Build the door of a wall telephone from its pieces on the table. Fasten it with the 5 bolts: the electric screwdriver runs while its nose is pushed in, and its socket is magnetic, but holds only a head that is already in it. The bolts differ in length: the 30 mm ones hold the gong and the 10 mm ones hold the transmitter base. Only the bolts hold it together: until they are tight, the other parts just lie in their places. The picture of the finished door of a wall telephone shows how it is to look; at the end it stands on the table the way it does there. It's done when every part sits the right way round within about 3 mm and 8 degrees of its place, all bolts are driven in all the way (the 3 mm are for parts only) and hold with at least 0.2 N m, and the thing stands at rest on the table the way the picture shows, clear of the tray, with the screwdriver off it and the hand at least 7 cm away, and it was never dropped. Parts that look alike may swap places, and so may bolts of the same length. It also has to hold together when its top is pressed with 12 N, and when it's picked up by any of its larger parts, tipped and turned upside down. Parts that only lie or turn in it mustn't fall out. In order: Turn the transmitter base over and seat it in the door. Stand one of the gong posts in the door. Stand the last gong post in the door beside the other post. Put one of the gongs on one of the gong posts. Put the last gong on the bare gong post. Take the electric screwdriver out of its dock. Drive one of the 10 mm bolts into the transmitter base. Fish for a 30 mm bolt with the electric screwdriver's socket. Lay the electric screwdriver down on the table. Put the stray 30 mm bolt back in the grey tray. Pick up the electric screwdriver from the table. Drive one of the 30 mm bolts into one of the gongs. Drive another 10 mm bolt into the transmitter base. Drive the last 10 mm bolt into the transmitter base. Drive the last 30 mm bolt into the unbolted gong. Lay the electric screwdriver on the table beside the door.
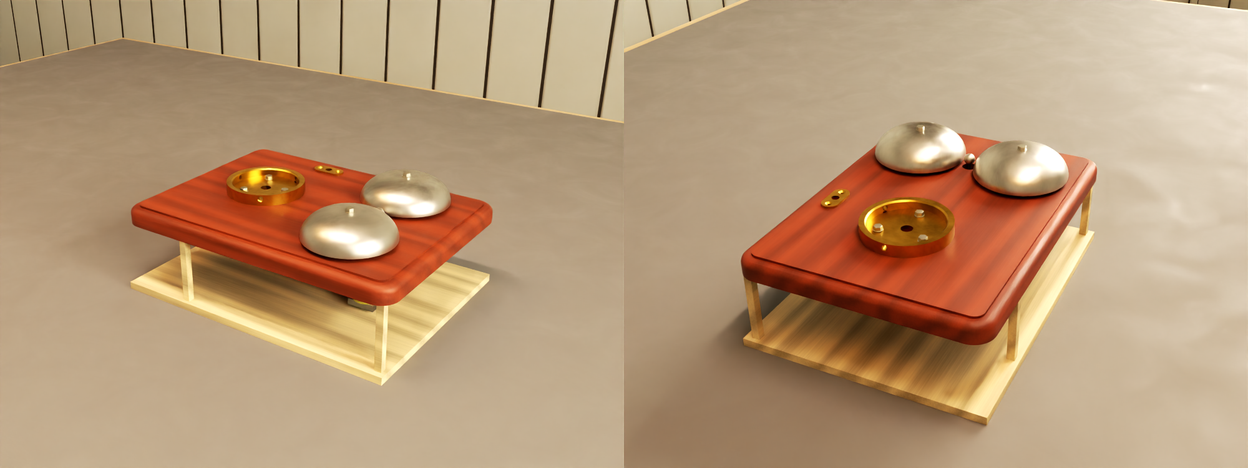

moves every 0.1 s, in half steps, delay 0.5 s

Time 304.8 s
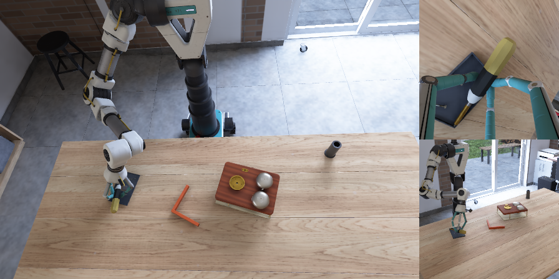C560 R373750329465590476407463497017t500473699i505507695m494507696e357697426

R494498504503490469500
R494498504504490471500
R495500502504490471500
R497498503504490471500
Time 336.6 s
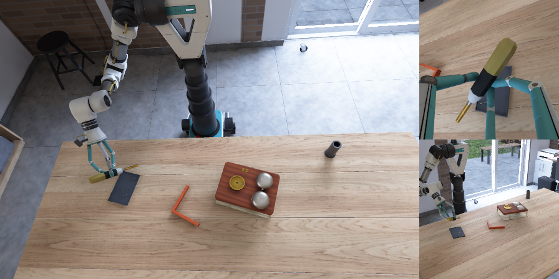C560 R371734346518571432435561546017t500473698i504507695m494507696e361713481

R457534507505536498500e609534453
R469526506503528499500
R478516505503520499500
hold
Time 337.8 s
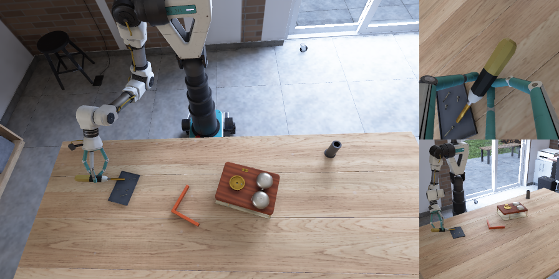C560 R349749348488576436469558575017t500473698i504507695m494507696e393725473

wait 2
R504496502
R505498502498502499500
R509500504e519504498
R515502507e532506493
R517502506498504499500
R517504506e543506489
R515504505499504497500
R513502506
R509500504
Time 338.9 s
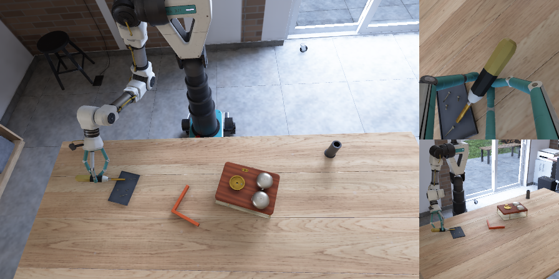C560 R349750348488576436470559575017t500473698i504507695m494507696e394726473

hold
hold
hold
hold
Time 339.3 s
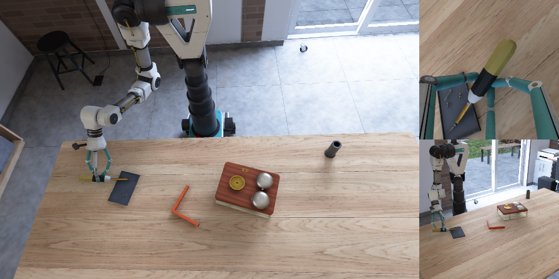C560 R352751349488576436472560575017t500473698i504507695m494507696e401727472

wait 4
R505494502498500504500
R511492505498502505500
R515492505
R518494504
R516494503499502502500
R514496504
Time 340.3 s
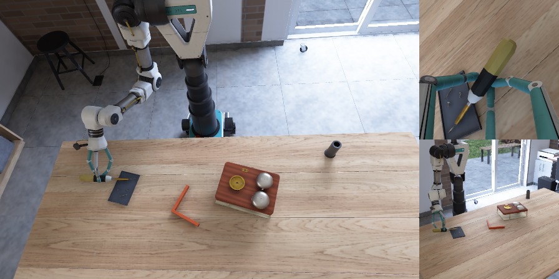C560 R352751349488576436473560576017t500473698i504507695m494507696e402727472

hold
R507498503
hold
hold
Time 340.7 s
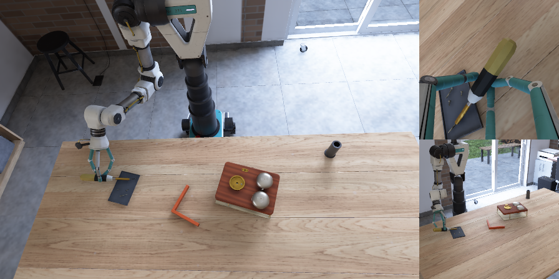C560 R353751349486575435472560575017t500473698i504507695m494507696e405727472

R504496502
hold
R505496502
hold
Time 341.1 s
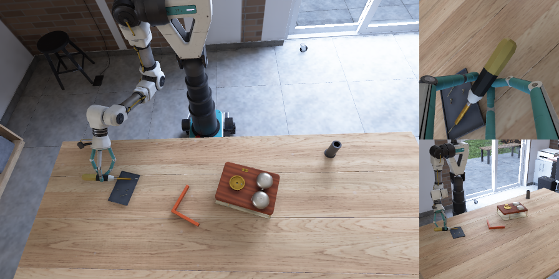C560 R355751350485575435472559575017t500473698i504507695m494507696e407727473

R504496500500498500500
R503494499500496500500
R502494495500492500500
R504496491500488500500
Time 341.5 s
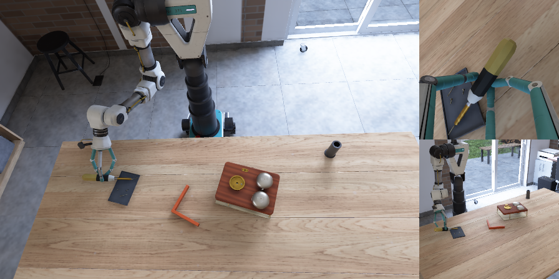C560 R356751349485575436472559576017t500473698i504507695m494507696e407727473

R502496490499486502500
R502496490499488502500
R502496492499490502500
R502496495500492500500
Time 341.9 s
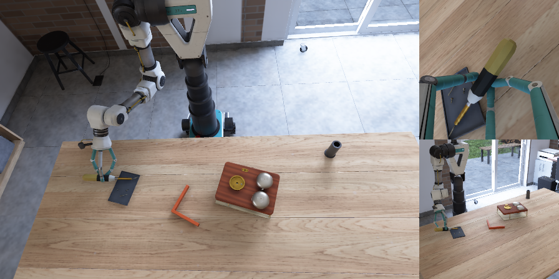C560 R356751349486575436472559575017t500473698i504507695m494507696e407727473

hold
hold
hold
hold
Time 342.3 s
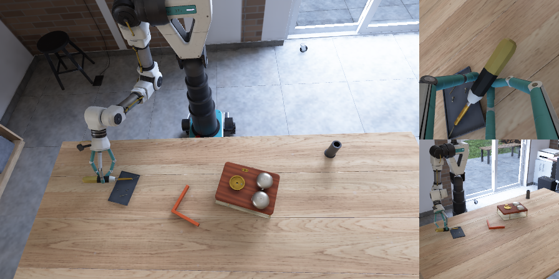C560 R356751348490575435467559573017t500473698i504507695m494507696e403727472

hold
hold
hold
hold
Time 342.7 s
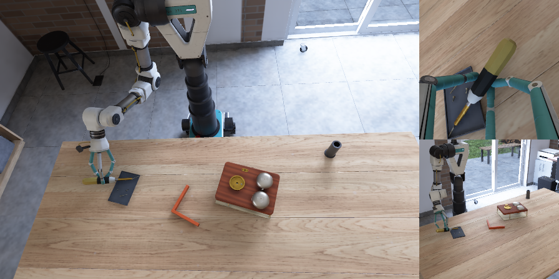C560 R357751347492575435464559572017t500473698i504507695m494507696e401727472

hold
hold
hold
R502494501
R500494500
R499494497
R501496498
R503496499
R505496502
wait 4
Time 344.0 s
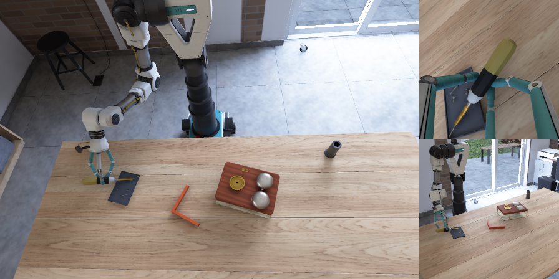C560 R356751346492575435464559572017t500473698i504507695m494507696e401727471

hold
hold
hold
hold
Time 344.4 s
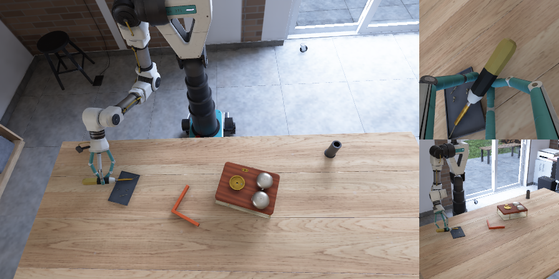C560 R357751346492575435464559572017t500473698i504507695m494507696e401727471

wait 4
R503494497498494504500
R506494492496488505500
R506494483496480505500
R506494477497474503500
R506494472499470502500e432488486
R507496470500468500500
R508496473500470500500
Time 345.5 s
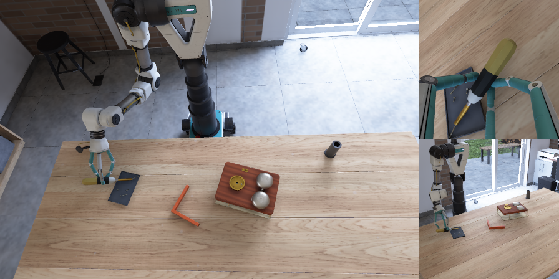C560 R357751346492575435464559572017t500473698i504507695m494507696e401727471

R510496478500474500500
R510494483500478500500
R510494487500482500500
hold
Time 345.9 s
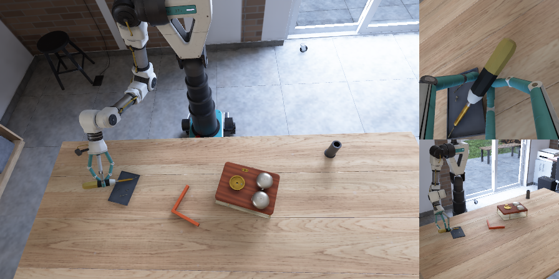C560 R358751342499574433454559566017t500473698i504507695m494507696e394726471

hold
hold
hold
Rm507475492
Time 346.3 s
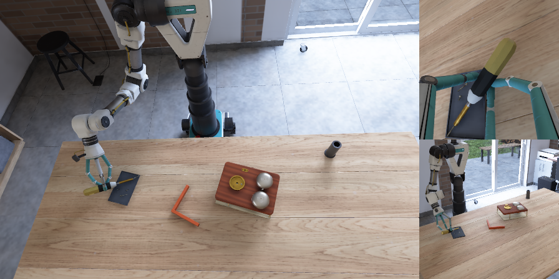C560 R360751338510574434444559558017t500473698i504507695m494507696e386724468

hold
hold
hold
hold
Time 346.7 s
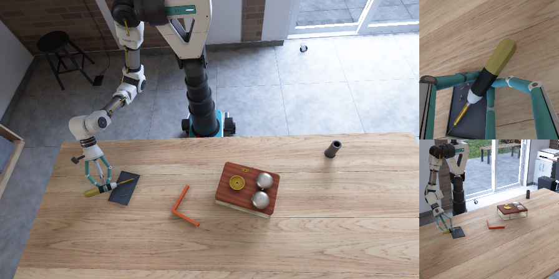C560 R360751337513574434441559556017t500473698i504507695m494507696e383723467

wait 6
R504496502500498500500
R508498493500490500500
R514498484501482498500
R520500481502474496500
R524502482502472496500
R526502486502470496500
R530502487502468496500
R533502486503468497500
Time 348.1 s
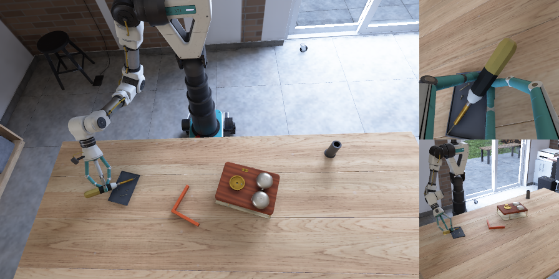C560 R361751336515574435440559554017t500473698i504507695m494507696e383723466

R535504485503468497500
R537506486503468497500
R538506489503468497500m506476492
R540506490505468498500
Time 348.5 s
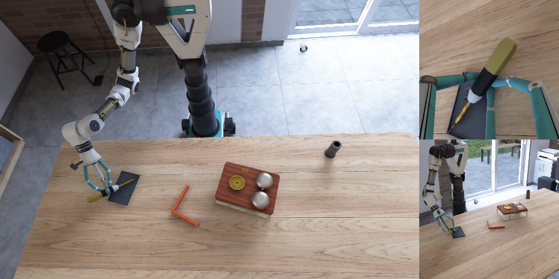C560 R364751333525575438434560545017t500473698i505507695m495507696e377721462

R537502486503468497500t500536488i474483485m520482487
R531498481503470499500i476483486m522483486
R530498483503470499500i477482486m521482486
R523496488505480504500t500534489i478479486m522479486
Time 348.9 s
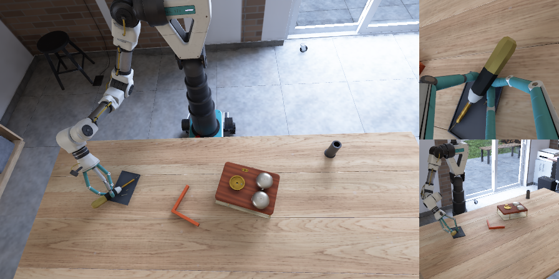C560 R368752329536575444428560534017t500473698i506507696m496507696e371718456

R514492498507492510500t500533489
R510492502508500517500
R507490503509504519500
R509490504511506520500
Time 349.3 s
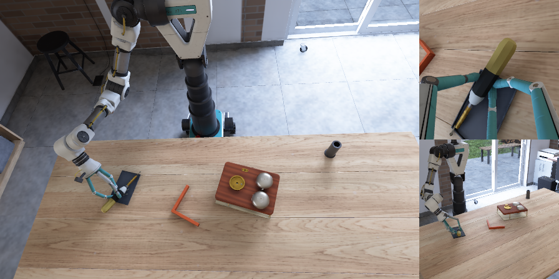C560 R375753328546576454424561522019t500475698i504510695m496510695e368714450

R507490503511506520500
R507490503511506520500
R507490503511506520500
R507490503509506519500
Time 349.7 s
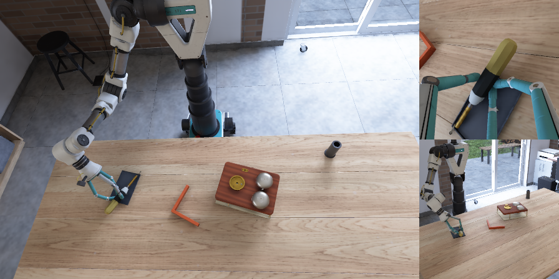C560 R377753327545580460419555520018t500476698i504510695m496510695e366712445

R507490503509506519500
R507492503509506519500
R507492503511506520500
R508492502511506520500
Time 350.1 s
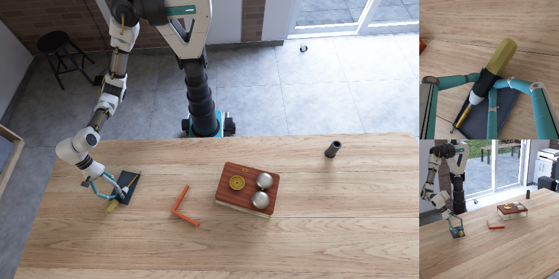C560 R377753328534587464414545526018t500476698i504510695m496510695e367712443

R508490502510506522500
R507490503510506522500
R507490503509506519500
R507492503509506519500i479478486
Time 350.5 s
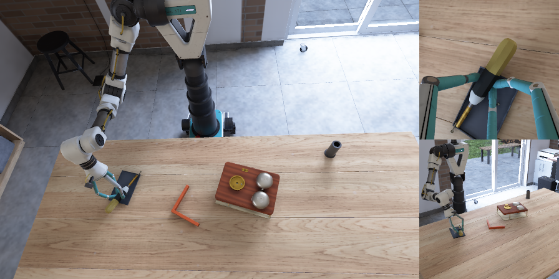C560 R377753328523592467411533531018t500476698i504510695m496510695e367711441

R508494502511506520500
R508492502511506520500
R508492502511506520500
R507492503511506520500
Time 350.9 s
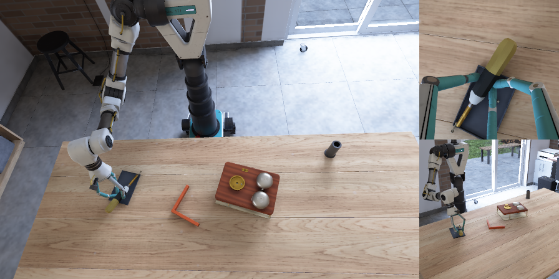C560 R378752329511596472409521536018t500476698i504510695m496510695e369711437

R507492503511506520500
R508492502509506519500
R508494502509506519500
R508494502508506521500
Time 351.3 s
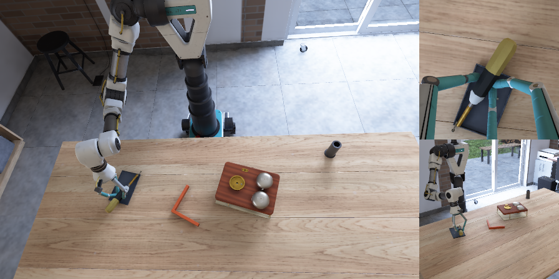C560 R378752329499598478409508540018t500475698i504510695m496510695e371710433

R508494502510506522500
R510494502511506520500
R510494502511506520500
R508494502511506520500
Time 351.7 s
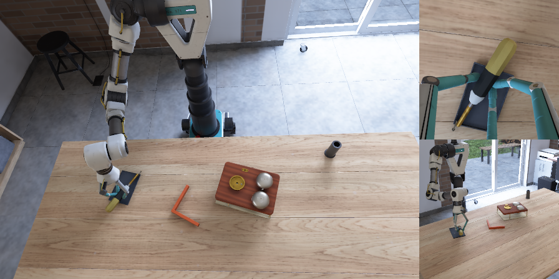C560 R378751329488598484410496543018t500475698i504510695m496510695e373708428

R508494502511506520500
R508494502511506520500
R508494502509506519500i478480486m521480486
R509494500509506519500
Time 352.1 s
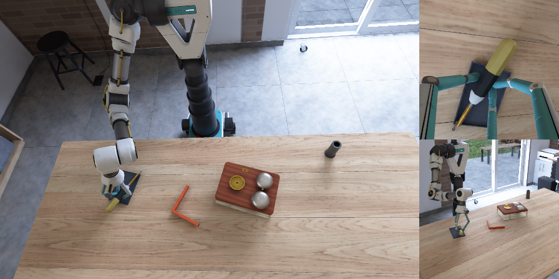C560 R378751330476597490413483546018t500475698i504510695m496510695e376707423

R508496502509506519500
R508496502507504514500i479479487m521480487
hold
hold
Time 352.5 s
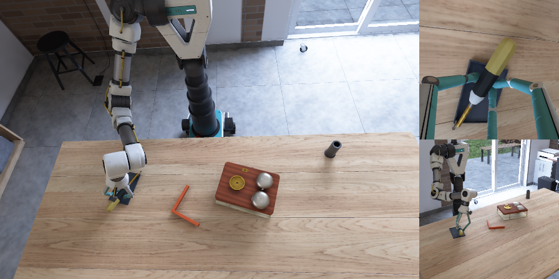C560 R378751330465594497417471547018t500475698i504510695m496510695e380706419

Rt500534488
hold
hold
hold
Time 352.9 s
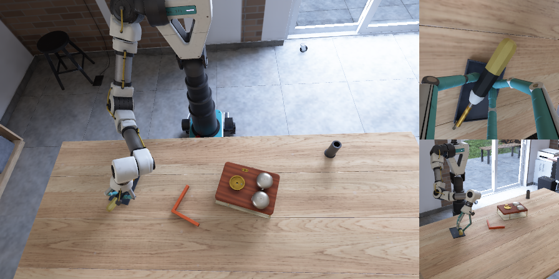C560 R378751330456590502422461548018t500475698i504510695m496510695e384704414

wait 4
R501492503
R502490501
R503486499
R502482496498500499500
R502478495494498495500
R502476490489496491500
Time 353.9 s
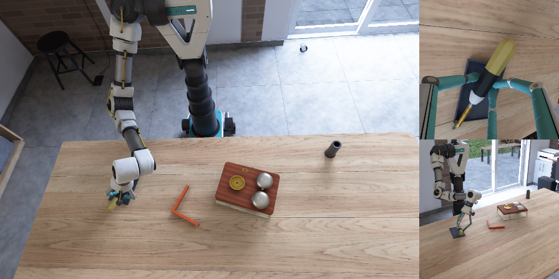C560 R378751330456590503422460548018t500475698i504510695m496510695e384704414

R501474487483494488500
R500474485482494485500
R499474482481494485500
R499474482481494485500
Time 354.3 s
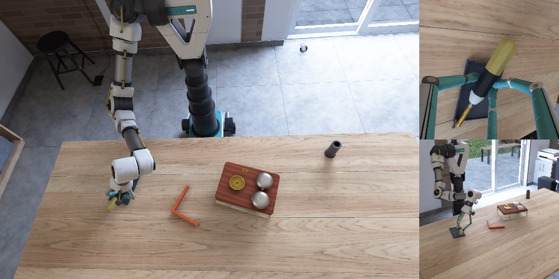C560 R378749330456590502422460548018t500475698i504510695m496510695e384704414

R500474485482494485500
R501478487485494489500
R502484492489496491500
hold
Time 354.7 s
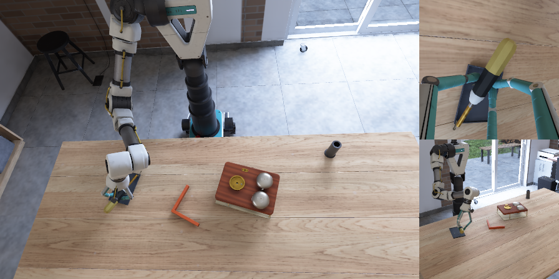C560 R379746327462592493418470549018t500475698i504510695m496510695e382704416

hold
hold
hold
hold
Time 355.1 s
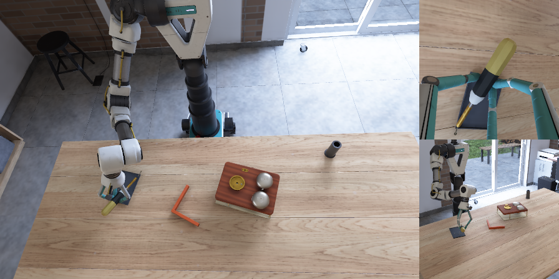C560 R379743323470594483414481548018t500475698i504510695m496510695e379705418

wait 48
Rm521480488
hold
hold
Rm521480487
hold
hold
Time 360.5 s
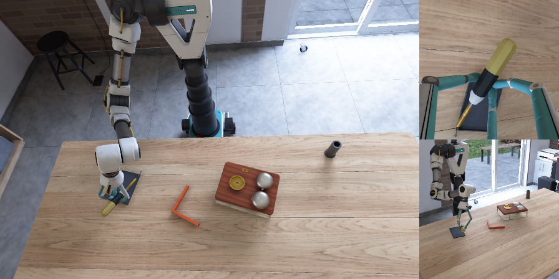C560 R379743322472594481414484548018t500475698i504510695m496510695e379706419

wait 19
Re475486497
Re446468493
R502494501e421450490
Re411438488
Re412432486
Re417426484
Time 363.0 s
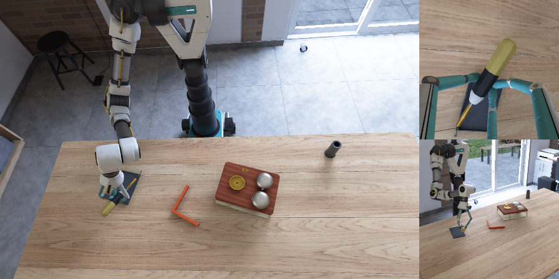C560 R379743322472594481414484548018t500475698i504510695m496510695e379706419

Re422422482
Re430418481
Re437414480
R500496504e448420483
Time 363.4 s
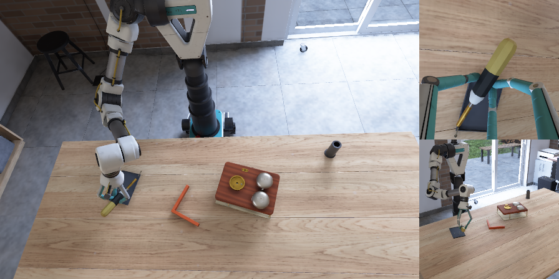C560 R379742322471594481414483548018t500475698i503510695m496510695e369699418

hold
hold
hold
hold
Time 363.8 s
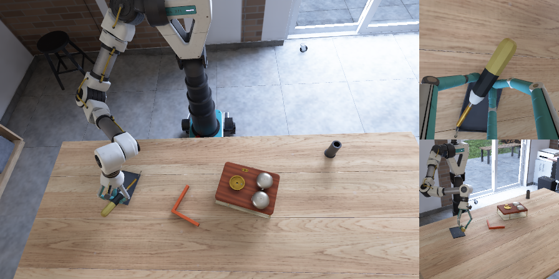C560 R379743322471594481414483548018t500475698i503510695m496510695e356687415

hold
hold
hold
R505494504500496500500
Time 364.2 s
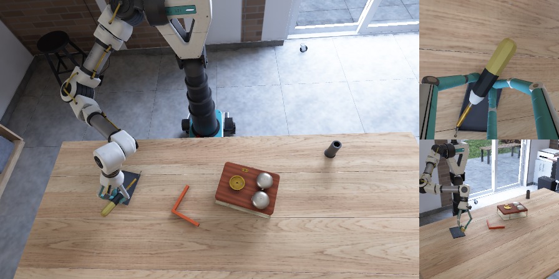C560 R379743322471594481414483548018t500476698i503510695m496510695e350678413

R505494509503492499500
R508492517505482498500
R509490524508472497500e474484514
R511488534509460495500
R513486543511448494500
R516484551512438492500
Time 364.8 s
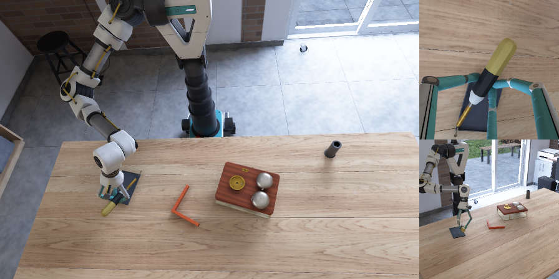C560 R379743322472594481413484547018t500476698i503510695m496510695e349677413

R521484556512432492500
R520484557510430492500
R520486557510430492500e451464544
R520488557509428491500
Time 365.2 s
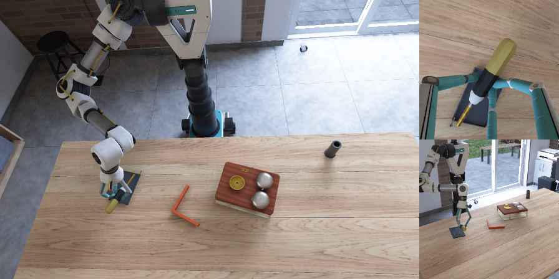C560 R381742326477595481407484532018t500476698i503510695m496510695e346676415

R520488557507428490500
R522490558502428490500
R520490557501428489500
R520490557498428490500
